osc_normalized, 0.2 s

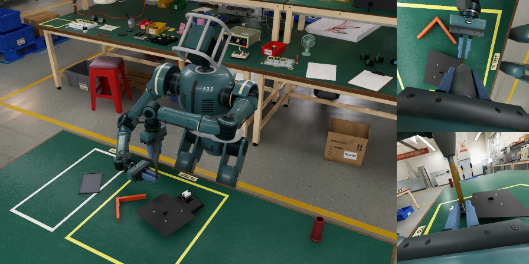R 451 -26 100, 8 100 0, 100 -8 0, 14. L 452 -16 242, -1 0 -100, -98 17 0, 37. Base. Camera 1550 816 1202, -74 -42 -53, -49 87 -1

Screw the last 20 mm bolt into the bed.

[-0.020, -0.063, 0.011, -0.024, 0.012, 0.001, 0.75, 0.015, 0.043, 0.008, 0.000, 0.000, 0.000, 1.00, 0.000, 0.000, 0.000]
